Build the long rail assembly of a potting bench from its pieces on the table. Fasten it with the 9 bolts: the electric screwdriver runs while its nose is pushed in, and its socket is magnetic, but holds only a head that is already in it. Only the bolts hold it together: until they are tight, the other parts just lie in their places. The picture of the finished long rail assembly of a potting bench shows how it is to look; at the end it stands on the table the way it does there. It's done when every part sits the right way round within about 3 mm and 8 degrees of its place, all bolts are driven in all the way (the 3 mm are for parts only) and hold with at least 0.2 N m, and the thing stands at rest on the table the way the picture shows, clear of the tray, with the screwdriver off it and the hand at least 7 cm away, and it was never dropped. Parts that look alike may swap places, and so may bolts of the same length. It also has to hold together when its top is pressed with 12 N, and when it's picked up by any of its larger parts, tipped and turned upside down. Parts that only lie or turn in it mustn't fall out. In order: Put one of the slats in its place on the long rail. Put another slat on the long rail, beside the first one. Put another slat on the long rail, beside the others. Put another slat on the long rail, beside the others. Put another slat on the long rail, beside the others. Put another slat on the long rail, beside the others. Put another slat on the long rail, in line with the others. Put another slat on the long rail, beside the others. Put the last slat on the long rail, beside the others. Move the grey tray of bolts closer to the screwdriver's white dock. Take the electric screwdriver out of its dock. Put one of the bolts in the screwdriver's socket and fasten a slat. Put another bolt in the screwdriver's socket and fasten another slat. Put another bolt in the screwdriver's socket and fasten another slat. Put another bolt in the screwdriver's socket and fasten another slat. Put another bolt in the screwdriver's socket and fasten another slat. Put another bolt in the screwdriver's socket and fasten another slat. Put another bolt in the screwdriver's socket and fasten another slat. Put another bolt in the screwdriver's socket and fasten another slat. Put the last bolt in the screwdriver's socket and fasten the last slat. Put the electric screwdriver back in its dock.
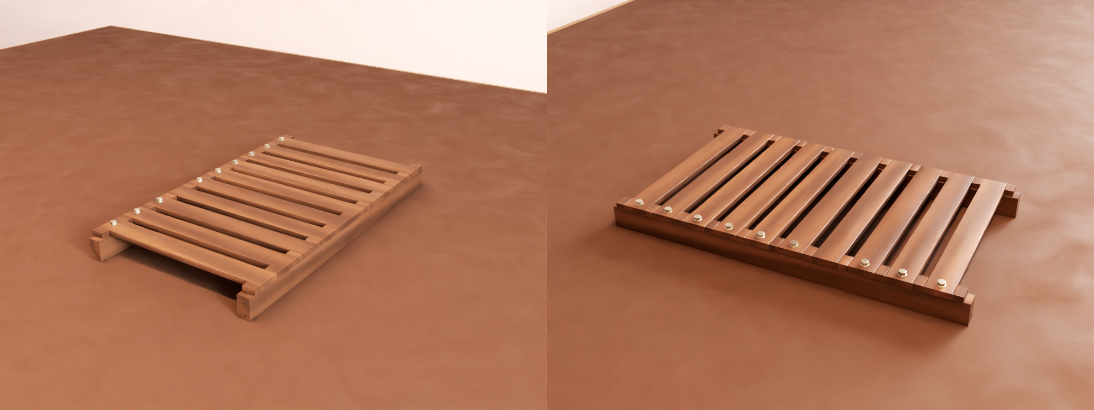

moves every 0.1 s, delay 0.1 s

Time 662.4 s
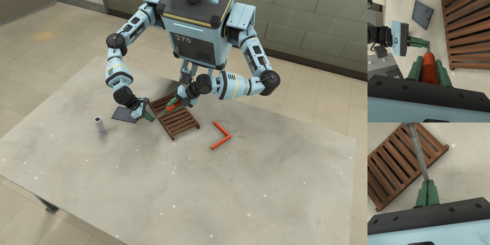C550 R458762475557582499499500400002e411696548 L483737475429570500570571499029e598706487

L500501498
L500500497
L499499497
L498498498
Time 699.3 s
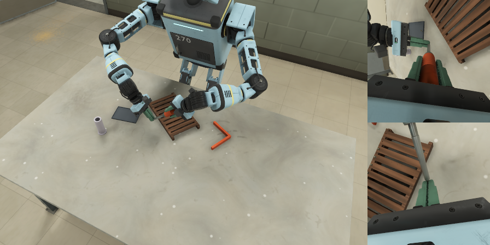C550 R458762477551583476457500410002e399696558 L480737466437571531564570469029e582709484

L501501502
L501502502
L499503501
L497503501
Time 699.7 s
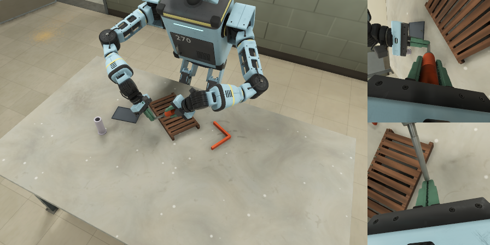C550 R458762477551583476457500410002e399696558 L481737466436570530563571469029e583709484

L495504502
L495505503
L496504502
L498502501
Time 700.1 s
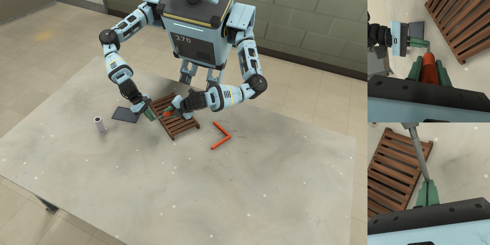C550 R458763477550583476457500410001e399696558 L479738466436571531564571469029e582710484

L500500500
L501499500
L501499500
hold
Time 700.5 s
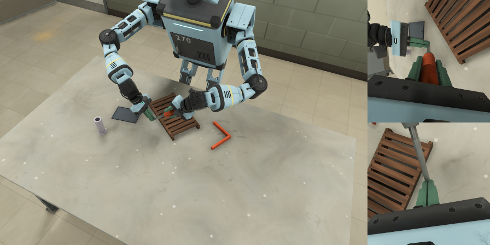C550 R458762477551583476457500410001e399696558 L480738466436571531563571469029e583709484

hold
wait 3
R501499499500500499517
hold
hold
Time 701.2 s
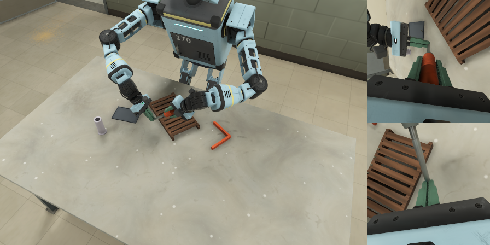C550 R458762476551582476457501410016e400696558 L480738466436571531563571469029e583710484

L499500500
hold
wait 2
L501498499
L503496499
